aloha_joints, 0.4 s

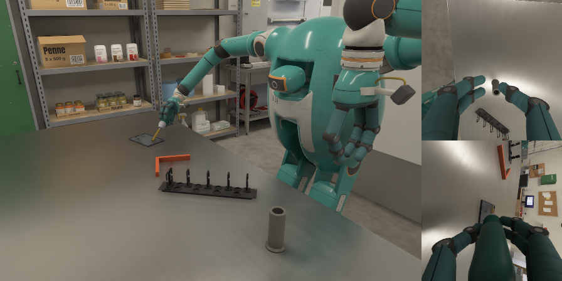R joints -5 88 -34 69 16 58 50, 354 -568 831, 71 56 -43, 34 27 90, 26, tips 0 -23 145, 12 21 145, -12 21 146. L joints 69 93 -47 99 -80 97 26, 425 433 1041, 0 0 -100, 100 0 0, 22, tips 0 20 145, 12 -19 147, -12 -18 146. Torso joints 474. Base. Camera 883 732 1259, -48 -80 -36, -85 52 -2
[1.207, 1.622, -0.820, 1.736, -1.390, 1.685, 0.458, 0.17, 0.000, 0.020, 0.145, 0.012, -0.019, 0.147, -0.012, -0.018, 0.146, -0.087, 1.536, -0.601, 1.205, 0.278, 1.016, 0.867, 0.21, 0.000, -0.023, 0.145, 0.012, 0.021, 0.145, -0.012, 0.021, 0.146, 0.474, 0.000, 0.000, 0.000]

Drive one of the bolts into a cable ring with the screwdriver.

[1.206, 1.623, -0.821, 1.736, -1.390, 1.684, 0.456, 0.17, 0.000, 0.019, 0.145, 0.012, -0.019, 0.147, -0.012, -0.019, 0.146, -0.048, 1.512, -0.616, 1.209, 0.251, 0.982, 0.879, 0.09, 0.000, 0.003, 0.134, 0.012, 0.001, 0.138, -0.012, 0.002, 0.138, 0.475, 0.000, 0.000, 0.000]
